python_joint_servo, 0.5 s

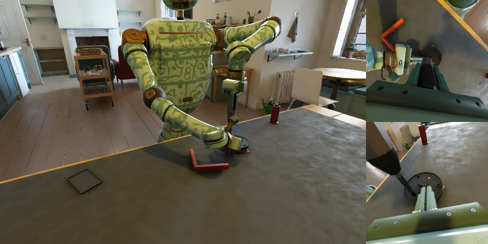R joints 57 5 -54 41 131 -93 109, 500 42 808, -33 81 -49, 93 38 1, 2. L joints 111 14 -112 95 127 -85 123, 465 34 955, -1 0 -100, -38 92 0, 32. Torso joints 311. Base. Camera 1074 -507 1252, -81 42 -41, 46 89 -1
right.servo_j([0.996, 0.079, -0.942, 0.720, 2.287, -1.618, 1.899])
right.gripper.move(0.002)
left.servo_j([1.945, 0.253, -1.947, 1.661, 2.211, -1.476, 2.151])
left.gripper.move(0.032)
torso.move(0.311)
base.move(0.000, 0.000, 0.000)

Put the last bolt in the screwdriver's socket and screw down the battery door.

right.servo_j([0.997, 0.075, -0.947, 0.708, 2.278, -1.617, 1.896])
right.gripper.move(0.006)
left.servo_j([1.937, 0.253, -1.949, 1.658, 2.203, -1.470, 2.147])
left.gripper.move(0.000)
